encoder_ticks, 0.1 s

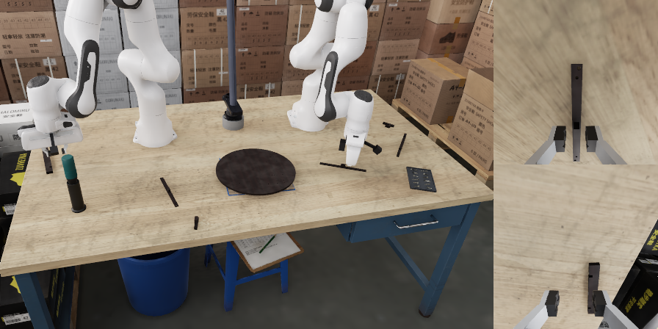R joints -36 6 -24 153 -1 23 -68, 257 -725 103, -6 -1 -100, 15 -99 0, 38. L joints 7 15 -6 158 14 7 -132, 437 377 39, 0 0 -100, 87 -48 1, 22. Camera 1710 -426 961, -80 23 -56, 26 97 4
1636,2121,1775,3786,2036,2307,1274,38,2126,2223,1980,3844,2211,2127,545,22

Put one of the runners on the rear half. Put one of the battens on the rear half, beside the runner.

1543,2217,1833,3736,2183,2257,1088,38,2125,2223,1981,3844,2212,2128,544,22
